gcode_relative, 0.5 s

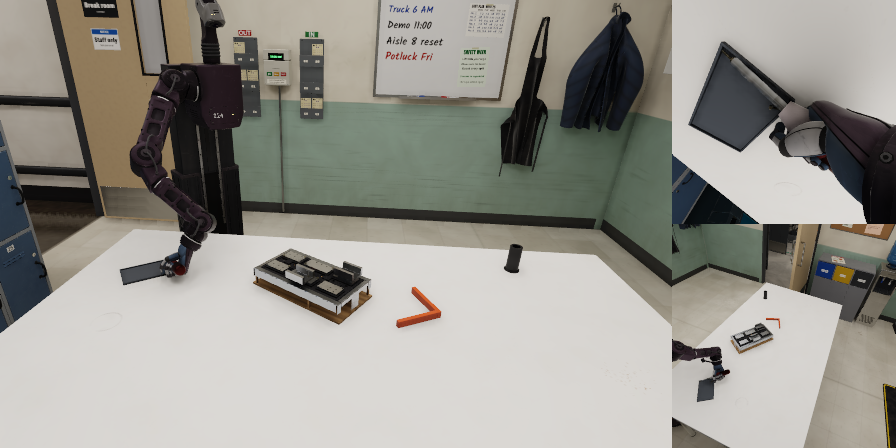R 400 -402 30, -17 -96 -21, 15 19 -97, 0, tips 30 53 87, 16 29 60, 5 28 60, -7 24 56, -18 24 54. Base. Camera 1539 -703 671, -68 61 -41, 66 75 2

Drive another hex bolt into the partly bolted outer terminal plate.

G91 G1 X-1.2 Y0.0 Z3.4 A-5.5 B0.6 C-1.4 S0.0
